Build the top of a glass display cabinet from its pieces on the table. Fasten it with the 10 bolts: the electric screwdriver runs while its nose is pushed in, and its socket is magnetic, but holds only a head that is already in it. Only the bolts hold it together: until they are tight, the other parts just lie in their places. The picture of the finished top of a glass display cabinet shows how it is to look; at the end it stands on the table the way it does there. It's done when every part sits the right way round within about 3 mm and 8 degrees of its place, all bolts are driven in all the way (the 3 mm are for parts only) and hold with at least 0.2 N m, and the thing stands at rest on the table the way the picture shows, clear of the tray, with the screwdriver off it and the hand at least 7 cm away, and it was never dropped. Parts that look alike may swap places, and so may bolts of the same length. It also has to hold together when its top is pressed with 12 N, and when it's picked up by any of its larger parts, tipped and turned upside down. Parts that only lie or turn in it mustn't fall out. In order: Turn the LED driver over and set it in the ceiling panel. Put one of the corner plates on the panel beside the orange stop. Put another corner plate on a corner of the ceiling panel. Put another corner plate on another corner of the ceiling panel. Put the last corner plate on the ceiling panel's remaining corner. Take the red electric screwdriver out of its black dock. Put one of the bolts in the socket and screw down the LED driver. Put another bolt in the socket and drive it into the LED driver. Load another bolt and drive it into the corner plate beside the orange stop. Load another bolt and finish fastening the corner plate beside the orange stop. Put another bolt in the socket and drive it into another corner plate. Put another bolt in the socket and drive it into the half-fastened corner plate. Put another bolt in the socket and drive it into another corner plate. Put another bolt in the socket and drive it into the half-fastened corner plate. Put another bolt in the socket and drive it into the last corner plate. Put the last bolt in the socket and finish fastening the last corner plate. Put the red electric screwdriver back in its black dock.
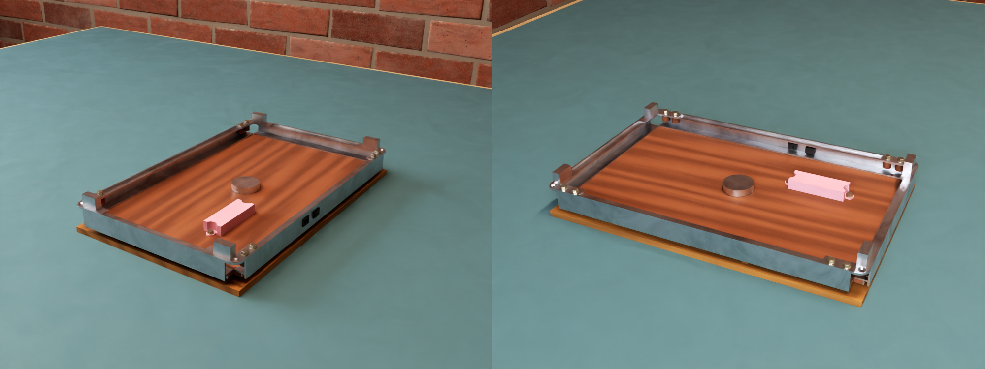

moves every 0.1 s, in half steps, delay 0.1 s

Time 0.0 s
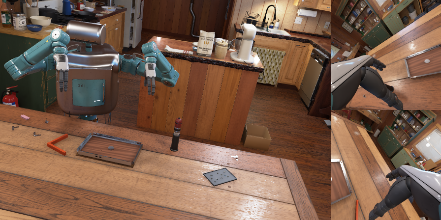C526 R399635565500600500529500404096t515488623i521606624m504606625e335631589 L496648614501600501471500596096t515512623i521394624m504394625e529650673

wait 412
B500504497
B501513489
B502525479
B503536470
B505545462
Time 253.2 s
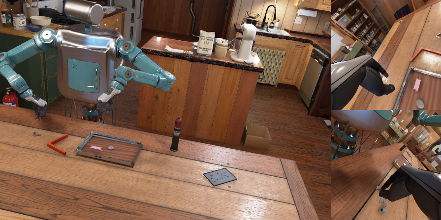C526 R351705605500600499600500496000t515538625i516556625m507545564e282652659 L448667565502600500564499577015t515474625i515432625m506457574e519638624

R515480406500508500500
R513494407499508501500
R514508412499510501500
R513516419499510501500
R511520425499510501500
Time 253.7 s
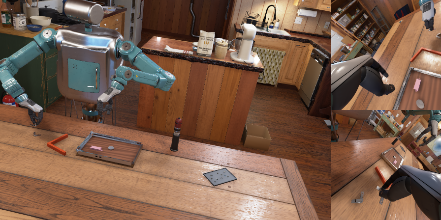C526 R354704581499600500599501488000t515538625i516556625m507545564e294654642 L448667565502600500564499577015t515474625i515432625m506457574e519638624

R509516435497508500500
R507512445499506499500
R503506462499504501500
R501502483499504501500
R500500497
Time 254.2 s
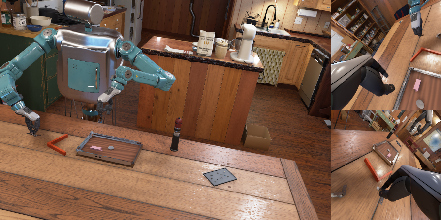C526 R356707569499600500599501483000t515538625i516556625m507545564e302655635 L448667564502600500564499577015t515474625i515432625m506457574e519638624

hold
hold
hold
R500500500 B500501500
B500506500
B500514500
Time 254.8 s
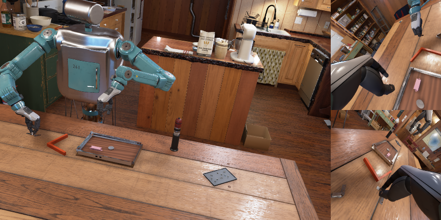C526 R357707569499600499598500482000t515538625i516556625m507545564e303655635 L448667564502600500564499577015t515474625i515432625m506457574e520638624

B500523500
B500530500
B501537500
B501543499
B501549499
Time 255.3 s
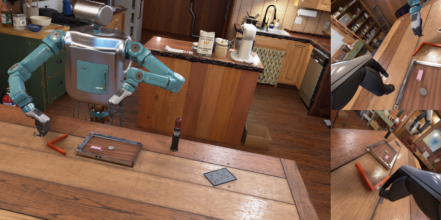C526 R374707566499600499598500482000t515538625i516556625m507545564e320655632 L466667561502600500564499577015t515474625i515432625m506457574e537638621

B500554500
B500559500
B501563499
B501566499
B501568500
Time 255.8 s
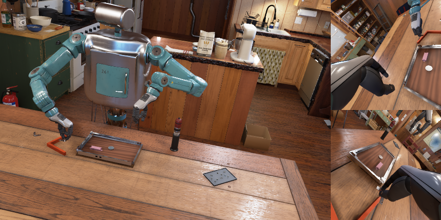C526 R407707560499600499598501482000t515538625i516556625m507545564e353655626 L499667555502600500564499577015t515474625i515432625m506457574e570638615

B500569500
B500569499
B501568499
B501567500
B501565500
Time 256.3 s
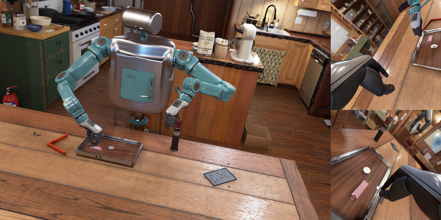C526 R441707555499600499598501482000t515538625i516556625m507545564e383655621 L533667550502600500564499577015t515474625i515432625m506457574e600638610

B501562499
B501558499
B500553500
B500548500
B500542500
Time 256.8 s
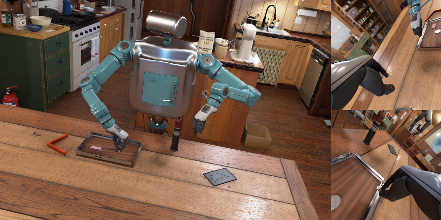C526 R473707549499600499598501482000t515538625i516556625m507545564e416655615 L565667544501600500564499577015t515474625i515432625m506457574e634638604

B501535500
B501528500
B500521500
B500513500
B500506500
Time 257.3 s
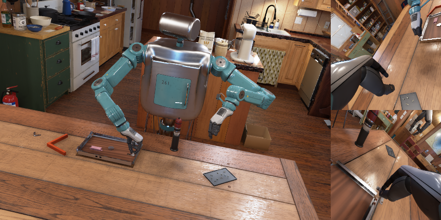C526 R490707546499600499598501482000t515538625i516556625m507545564e436655612 L581667541501600500564499577015t515474625i515432625m506457574e653638600

hold
hold
hold
hold
hold
hold
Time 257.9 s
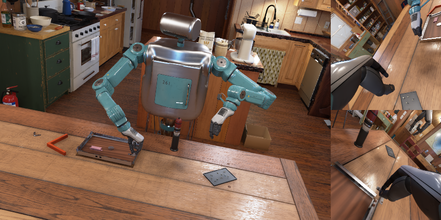C526 R490707546499600499598501482000t515538625i516556625m507545564e436655612 L581667541502600500564499577015t515474625i515432625m506457574e653638600

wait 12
R500498500
R500490500499500496500
R501490499499500493500
R501510499500498492500
R503530500500498492500
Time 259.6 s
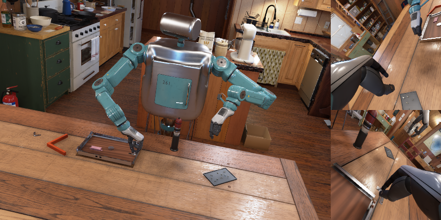C526 R490705546502600499598497482000t515538625i516556625m507545564e435655612 L581667541502600500564499577015t515474625i515432625m506457574e653638600

R503544500499500493500
R501542501
R500524500499500499500
hold
hold
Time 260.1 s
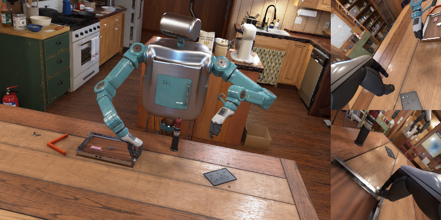C526 R491714546507600498598493482000t515538625i516556625m507545564e438658614 L581667541502600500564499577015t515474625i515432625m506457574e653638600

hold
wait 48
R496502501500502497500
R493504501500502494500
R491508502499504493500
R494508503
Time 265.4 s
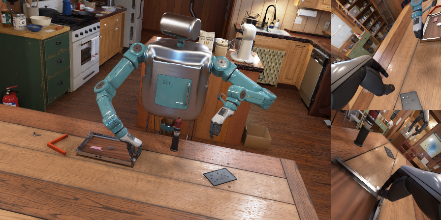C526 R490714546510599498598490481000t515538625i516556625m507545564e438659615 L581667541502600500564499577015t515474625i515432625m506457574e653638600

R496508501500502497500
R497506500500500497500
R499506501
R500504500
R500504500
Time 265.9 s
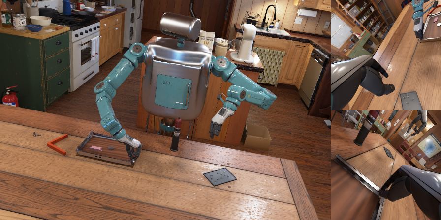C526 R489716546512599498597488480000t515538625i516556625m507545564e438660616 L581667541502600500564499577015t515474625i515432625m506457574e653638600

hold
R500504500
R500504500t500507498
R500500500
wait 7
R499502499
R499502496
